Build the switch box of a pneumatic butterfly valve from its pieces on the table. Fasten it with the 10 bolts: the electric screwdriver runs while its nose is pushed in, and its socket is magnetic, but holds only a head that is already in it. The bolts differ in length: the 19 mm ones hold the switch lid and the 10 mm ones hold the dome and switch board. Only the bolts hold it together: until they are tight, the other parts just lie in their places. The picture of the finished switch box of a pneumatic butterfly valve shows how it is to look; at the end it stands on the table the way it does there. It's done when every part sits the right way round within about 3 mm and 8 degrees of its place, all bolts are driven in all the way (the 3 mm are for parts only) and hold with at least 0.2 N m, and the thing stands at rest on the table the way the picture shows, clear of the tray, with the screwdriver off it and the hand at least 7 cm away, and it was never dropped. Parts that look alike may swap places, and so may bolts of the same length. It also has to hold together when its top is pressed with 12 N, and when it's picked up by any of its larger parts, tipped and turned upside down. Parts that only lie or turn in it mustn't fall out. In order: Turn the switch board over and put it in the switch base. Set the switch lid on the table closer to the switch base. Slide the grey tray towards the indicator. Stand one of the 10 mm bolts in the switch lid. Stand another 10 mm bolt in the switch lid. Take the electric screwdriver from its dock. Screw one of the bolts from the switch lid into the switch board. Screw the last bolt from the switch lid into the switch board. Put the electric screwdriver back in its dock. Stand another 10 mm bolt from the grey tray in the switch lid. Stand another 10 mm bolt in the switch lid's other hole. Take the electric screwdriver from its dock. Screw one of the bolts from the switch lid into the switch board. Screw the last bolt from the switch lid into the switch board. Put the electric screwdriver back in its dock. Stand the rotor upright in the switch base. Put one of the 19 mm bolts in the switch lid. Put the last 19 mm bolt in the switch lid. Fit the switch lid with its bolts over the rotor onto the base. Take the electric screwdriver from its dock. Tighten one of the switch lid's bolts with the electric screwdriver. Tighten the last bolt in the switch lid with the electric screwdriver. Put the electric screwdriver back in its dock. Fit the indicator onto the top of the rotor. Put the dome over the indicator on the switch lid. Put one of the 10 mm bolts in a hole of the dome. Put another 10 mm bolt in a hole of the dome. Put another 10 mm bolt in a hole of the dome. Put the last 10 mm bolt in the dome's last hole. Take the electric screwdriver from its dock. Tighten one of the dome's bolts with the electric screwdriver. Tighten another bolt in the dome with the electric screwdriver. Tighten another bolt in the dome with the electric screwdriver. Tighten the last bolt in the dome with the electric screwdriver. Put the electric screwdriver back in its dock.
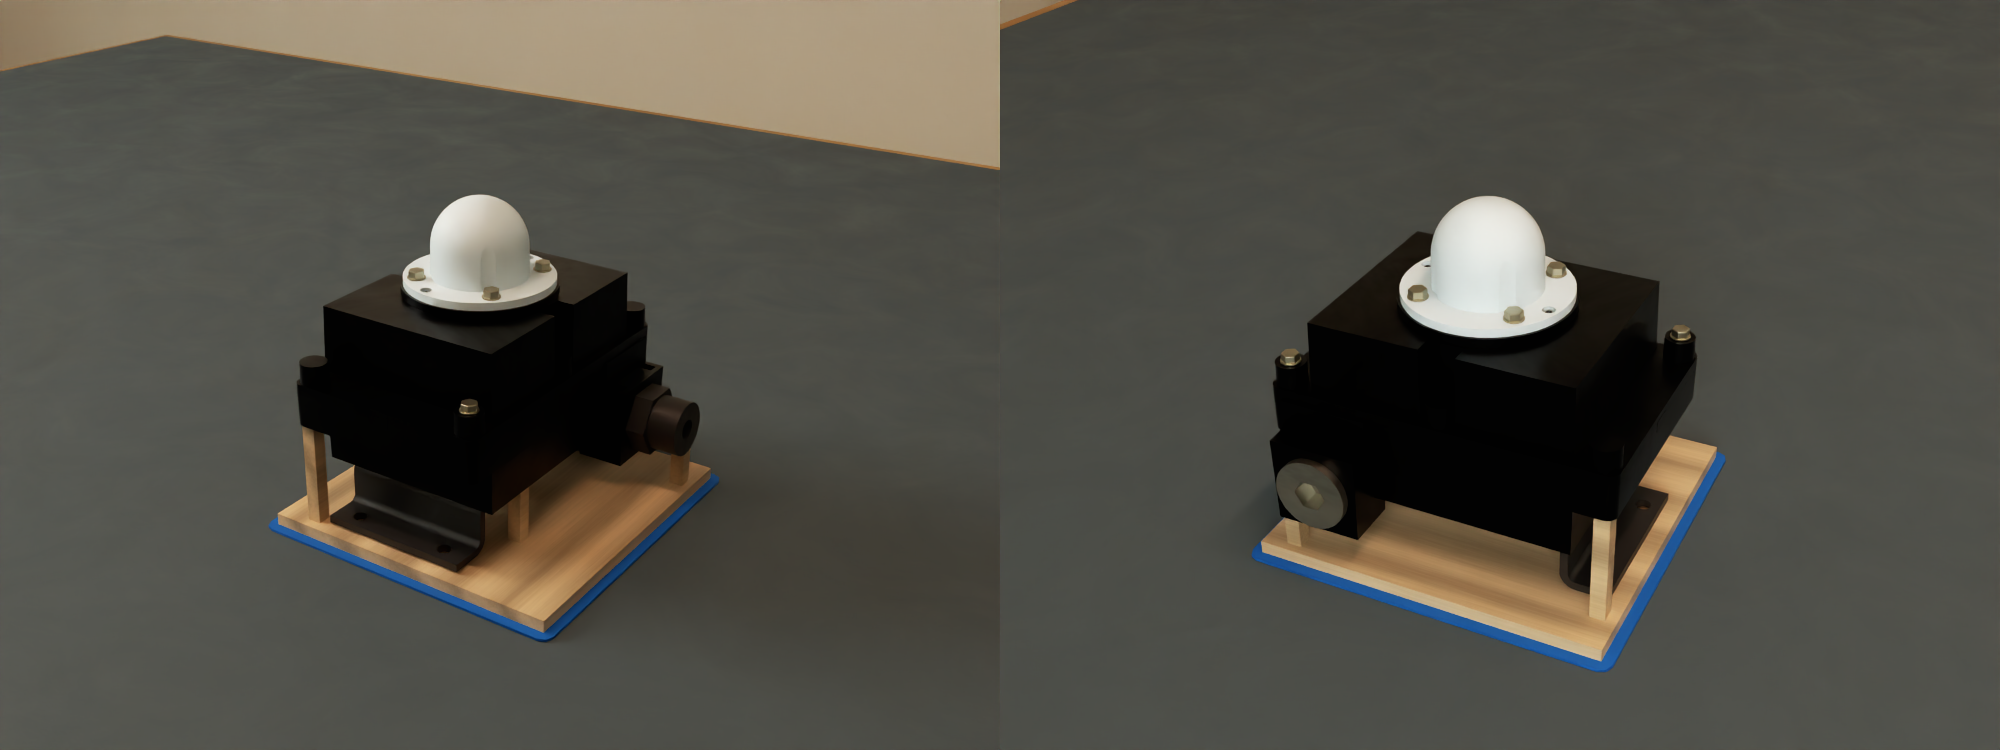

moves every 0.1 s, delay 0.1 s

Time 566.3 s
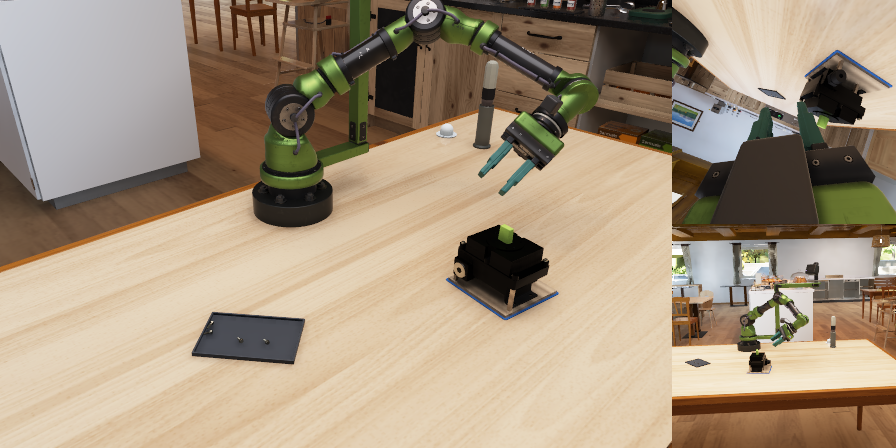C529 R569608483432561460573553456045e540545534

R502503529517491498500e487480486
R502503529517491498500e488483488
R501504529516490498500
R501504530516490497500
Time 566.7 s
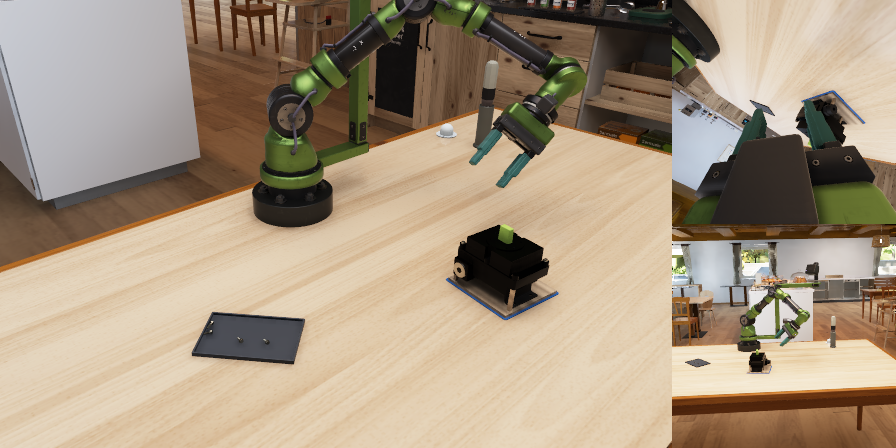C529 R569609496438572468579559481056e535536528

R501504530516489497500
R502504529516489497500
R502505529515489496500
R501504529515488496500e490490496
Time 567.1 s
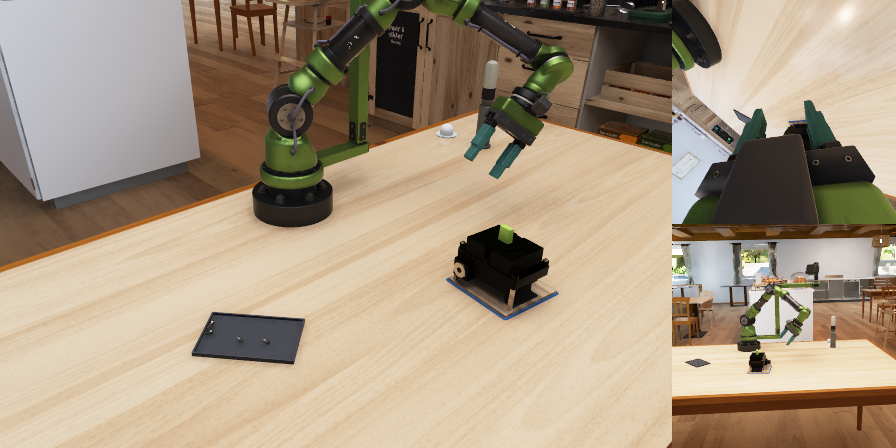C529 R570611509446581476582557509056e530532529

R502503529515488496500e491491491
R502503529514488495500
R502503530513488495500
R502503531513487495500
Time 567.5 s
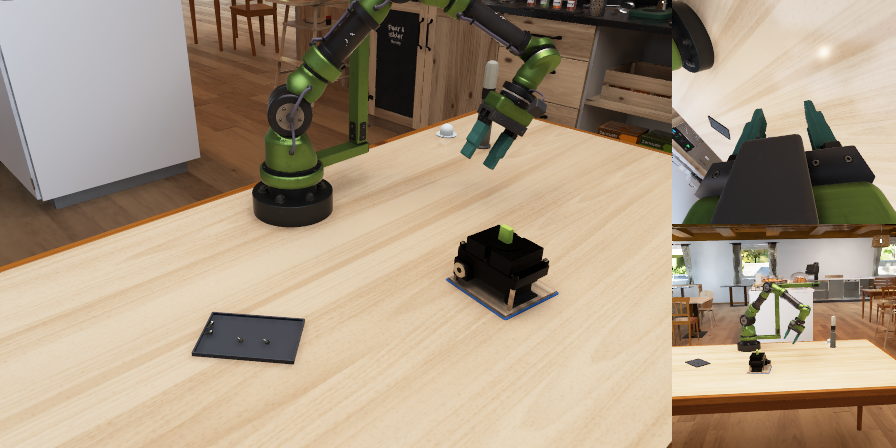C529 R570613521455588486581547535056e526528526

R502504530513487494500
R502504530513487493500
R502504530513487493500
R502503530512486493500
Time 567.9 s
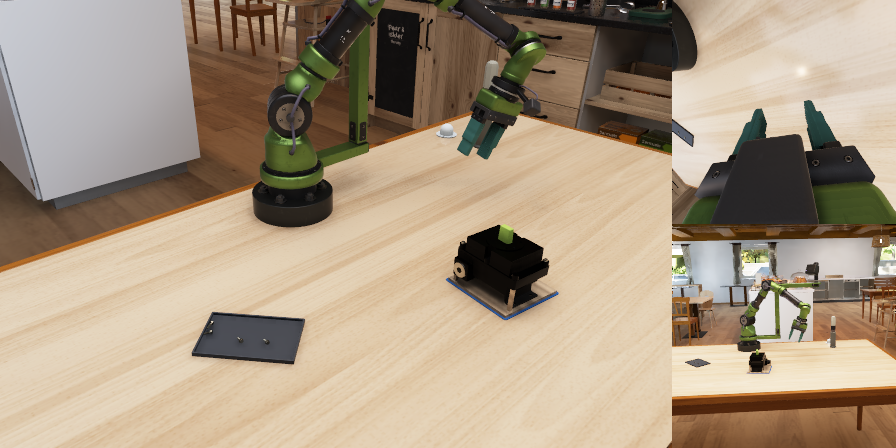C529 R571615535464593495575532558056e523525527

R502503529511486493500e495496497
R501504529511486493500
R502503528511486492500
R502503529511486491500
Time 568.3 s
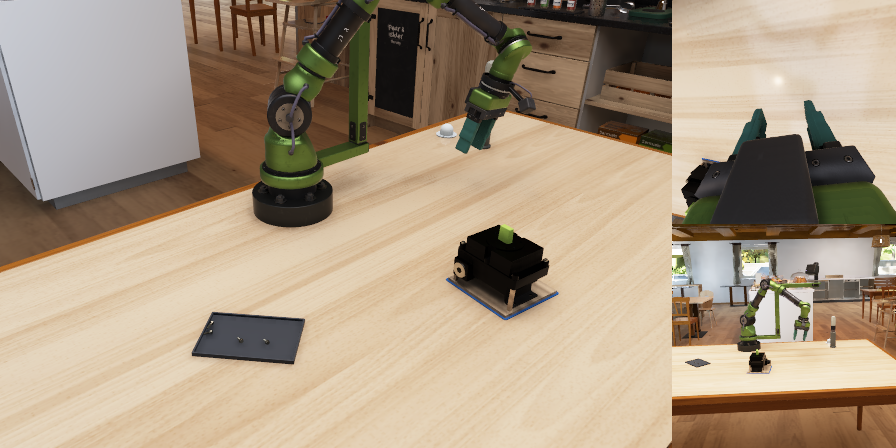C529 R572616547474596505563513577056e521523526

R502503529510486491500
R502503530509486491500
R503503530509486490500
R502503530509486490500
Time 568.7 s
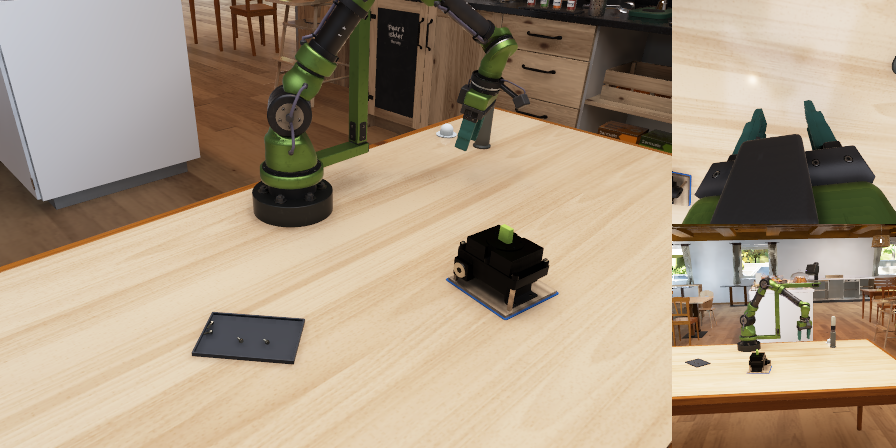C529 R572618560484598515545493589056e519522527

R502503530509487490500
R502504530508487489500
R503504530508486488500
R503503530507486488500
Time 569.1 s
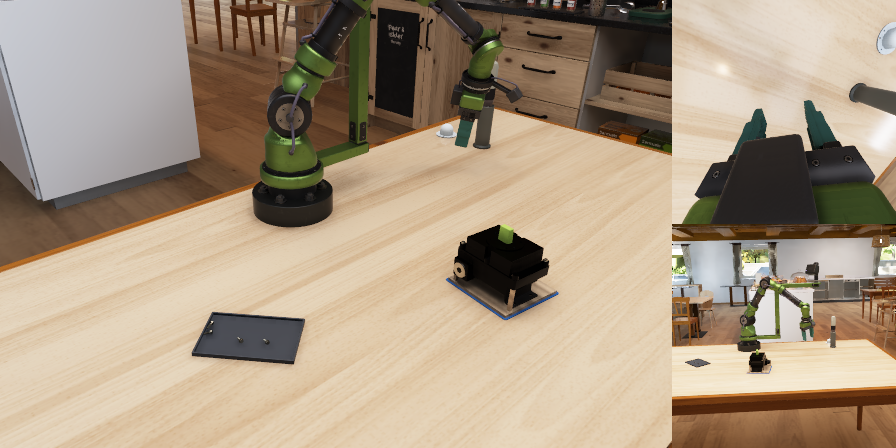C529 R573619573495596526524476594056e518522528

R502503530507486488500
R501503530507487488500
R502504529506487488500
R502503530505487487500
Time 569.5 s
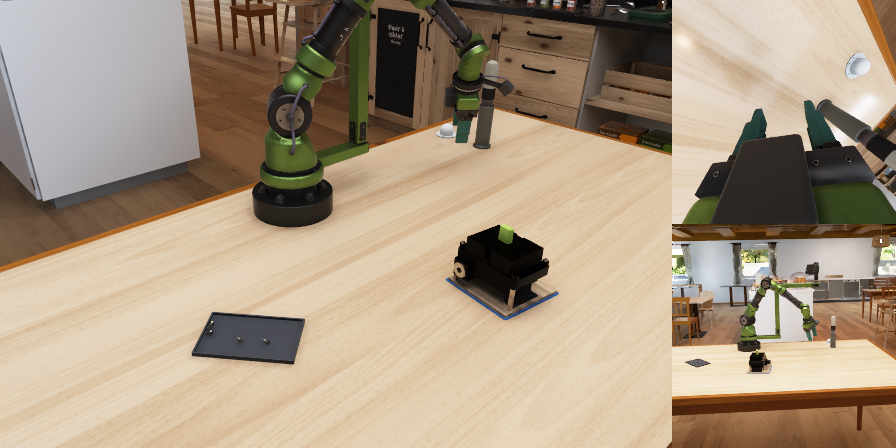C529 R574621586505593536499464593056e519522529

R502502530505487486500
R502501529505487486500
R502502530505487486500
R503503530504488486500e506506509
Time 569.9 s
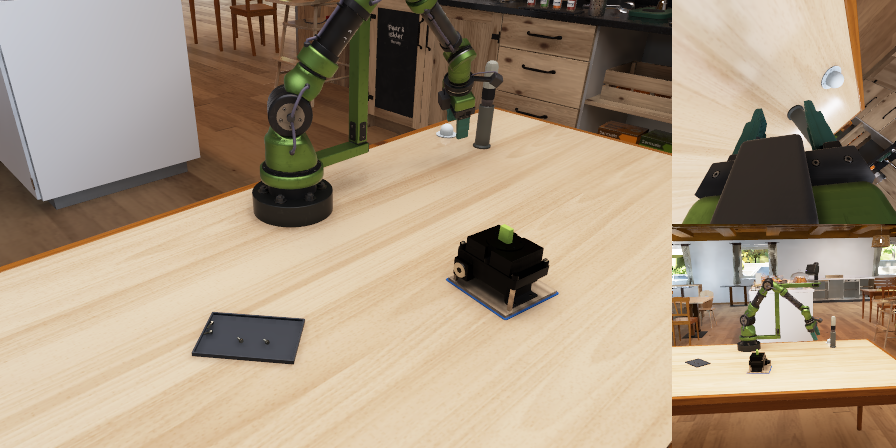C529 R575622599515588545473460587056e521524531

R503502530504489485500
R502502530504489485500e505506511
R501503529503488485500
R501504529502489484500
